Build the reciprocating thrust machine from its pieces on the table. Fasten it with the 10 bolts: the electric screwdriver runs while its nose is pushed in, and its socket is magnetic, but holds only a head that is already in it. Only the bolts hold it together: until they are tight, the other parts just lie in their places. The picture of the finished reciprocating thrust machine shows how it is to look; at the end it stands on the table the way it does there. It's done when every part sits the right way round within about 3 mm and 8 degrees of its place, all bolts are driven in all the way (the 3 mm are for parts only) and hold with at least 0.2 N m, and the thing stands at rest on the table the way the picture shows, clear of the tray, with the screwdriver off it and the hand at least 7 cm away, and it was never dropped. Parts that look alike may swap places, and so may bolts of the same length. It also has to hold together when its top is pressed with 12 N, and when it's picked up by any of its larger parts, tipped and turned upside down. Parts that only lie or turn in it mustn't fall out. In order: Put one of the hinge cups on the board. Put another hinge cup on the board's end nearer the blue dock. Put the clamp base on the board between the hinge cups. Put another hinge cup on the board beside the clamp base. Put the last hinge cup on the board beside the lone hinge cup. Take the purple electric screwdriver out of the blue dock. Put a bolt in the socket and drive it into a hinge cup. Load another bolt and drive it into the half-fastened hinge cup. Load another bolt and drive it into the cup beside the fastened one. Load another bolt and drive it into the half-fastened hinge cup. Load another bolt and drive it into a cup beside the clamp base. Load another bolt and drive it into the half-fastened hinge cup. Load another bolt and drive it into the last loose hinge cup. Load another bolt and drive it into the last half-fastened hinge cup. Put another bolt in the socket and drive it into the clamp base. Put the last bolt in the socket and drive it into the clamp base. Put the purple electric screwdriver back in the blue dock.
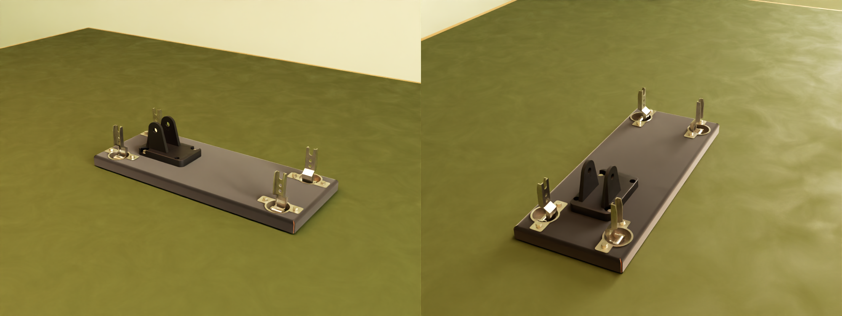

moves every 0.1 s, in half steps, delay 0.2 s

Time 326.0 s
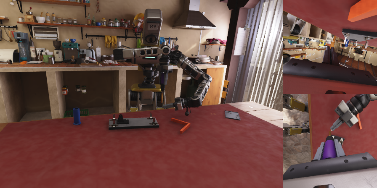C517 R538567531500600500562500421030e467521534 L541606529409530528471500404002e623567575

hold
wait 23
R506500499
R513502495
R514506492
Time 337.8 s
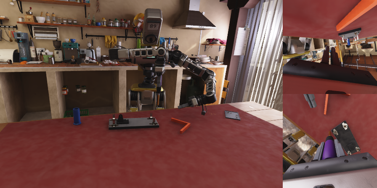C517 R529569523500600500490500400030e458521534 L573607529414547519459457420007e635559585

R459510478500430500500 L605504506442526488500
R459514478501430502500 L605504508444528487500
R464522482501438502500 L604506511444528484500
R476538486498456501500 L606506510444530484500
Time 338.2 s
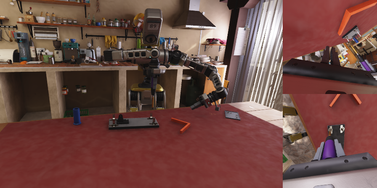C517 R521571518501600500536500407030e451523534 L593608530421560511444434450007e639553591

R486550492498474501500 L605504508446534483500
R494548497500488500500 L604504507449536481500
R497540499 L605504506450536478500
R500530500 L606504507452538477500
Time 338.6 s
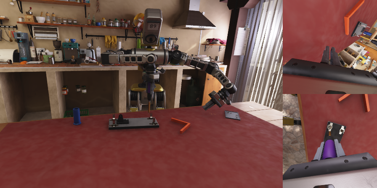C517 R516580516500600500561500421030e447528535 L616609532430572501429430494007e643548598

R498522501 L607504509454540473500
L607504509456542472500
R500502500 L606504507459542473500
L605502506461544472500
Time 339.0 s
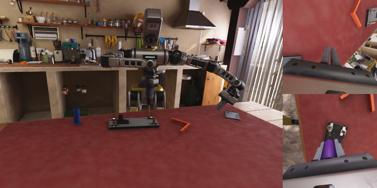C517 R515587516500600500561500421030e446531535 L639610533443582492422450538007e645544602

L603502505462544471500e499494491
L600506504466542469500
L587512502472538472500
L558528501482526481500
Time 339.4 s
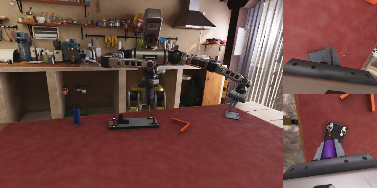C517 R516587516500600500561500421030e446532535 L662610535457588483433482572007e645543601

L532536500488516488500
L516538500
L506530499
hold
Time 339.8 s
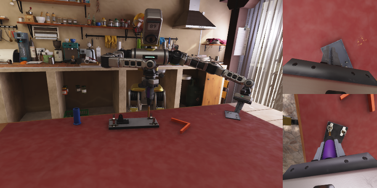C517 R516587516500600500561500421030e446532535 L674616535465591478446500584007e643547596

L500504500
hold
R500498500
hold
hold
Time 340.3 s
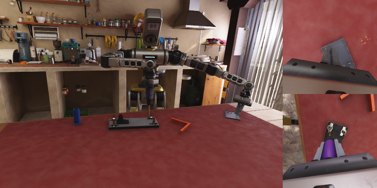C517 R516587516500600500561500421030e446532535 L674619535465591478446500584007e641549593

hold
hold
hold
hold
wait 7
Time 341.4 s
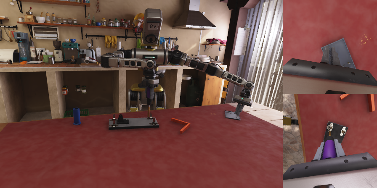C517 R516587516500600500561500421030e446532535 L674619535465591478446500584007e641549593

hold
hold
hold
hold
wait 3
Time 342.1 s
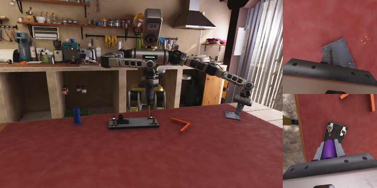C517 R516587516500600500561500421030e446532535 L674619535465591478446500584007e641549593

hold
hold
hold
hold
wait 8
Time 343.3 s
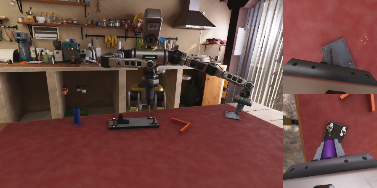C517 R516587516500600500561500421030e446532535 L674619535465591478446500584007e641549593

hold
hold
hold
hold
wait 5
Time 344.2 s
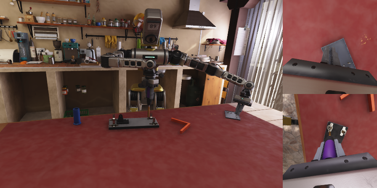C517 R516587516500600500561500421030e446532535 L674619535465591478446500584007e641549593

hold
hold
hold
hold
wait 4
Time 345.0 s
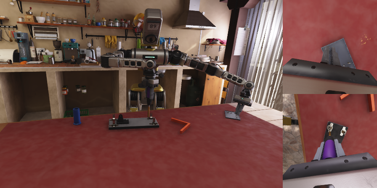C517 R516587516500600500561500421030e446532535 L674619535465591478446500584007e641549593

hold
hold
hold
hold
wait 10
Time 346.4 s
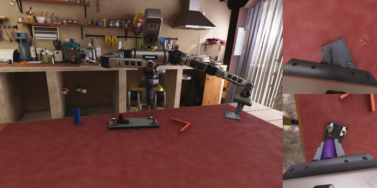C517 R516587516500600500561500421030e446532535 L674619535465591478446500584007e641549593

L500504500500498500503
R500500500 L500514500500490500500
R501504502 L500524500500484500500
R501504502 L501524502500488500500
R501504502 L500518500
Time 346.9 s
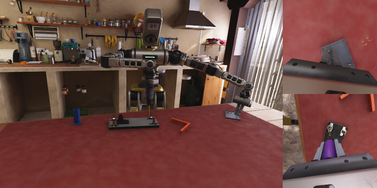C517 R516587516500600500561500421030e446532535 L674622535466591476441500580009e641550595

R500504500 L500516500499498498500
R500504500 L500514500
L500508500500500500500
hold
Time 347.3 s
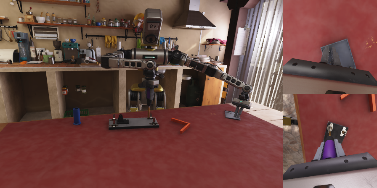C517 R516588516500600500561500421030e446532535 L674626535468591475439500579009e641552594

hold
L500500500
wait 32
L500500500500500500491
R500502500
R500506500
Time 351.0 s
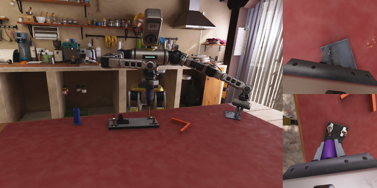C517 R516589516500600500561500421030e446533535 L674626535467591475439500579009e640552594

R500508500
R500506500
R500510500
R500512500
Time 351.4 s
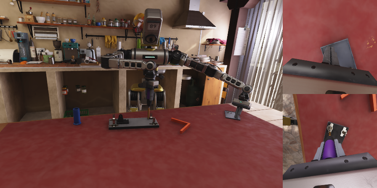C517 R516589516500600500561500421030e446533535 L674626535467591475439500579002e640552594

R500514500
R500514500
R498514501
R498514501
